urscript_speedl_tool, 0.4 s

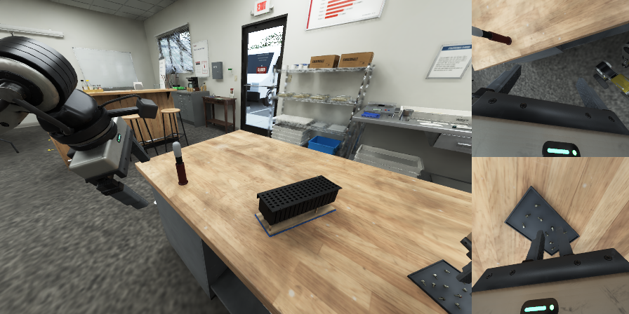R 544 429 188, -2 100 2, -27 1 -96, 24. L -198 188 275, 11 91 41, 31 36 -88, 108. Base. Camera 477, 0 45 89, 100 0 0

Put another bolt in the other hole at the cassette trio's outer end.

speedl(in_tool([0.006, 0.006, 0.025, -0.02, -0.03, 0.03]), a=5) # right
rq_move(199) # right
speedl(in_tool([0.000, 0.000, 0.000, 0.00, 0.00, 0.00]), a=5) # left
rq_move(5) # left
set_base([0.000, 0.000, 0.000])
